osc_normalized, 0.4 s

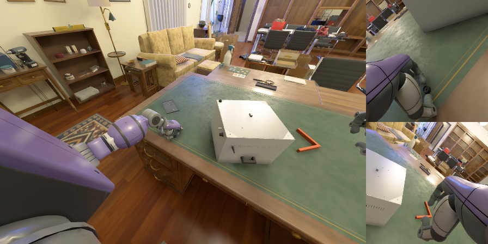R 545 -216 312, 20 0 -98, 96 18 20, 15, tips 17 26 107, 17 68 108, 7 43 74, -10 40 66. L 513 329 -3, 0 -1 -100, -94 34 0, 14, tips 17 -26 106, 17 -68 108, 6 -43 74, -10 -40 66. Base. Head 32 44. Camera 156 44 556, 61 39 -69, 54 -84 0

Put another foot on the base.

[0.000, 0.000, 0.000, 0.000, 0.000, 0.000, 0.69, 0.000, 0.000, 0.000, 0.000, 0.000, 0.000, 0.000, 0.000, 0.000, 0.000, 0.000, 0.000, 0.000, 0.000, 0.000, 0.000, 0.000, 0.000, 0.85, 0.000, -0.032, 0.000, 0.006, 0.036, 0.000, 0.000, 0.000, 0.000, 0.000, 0.000, 0.000, 0.000, 0.000, 0.000, 0.000, 0.000]
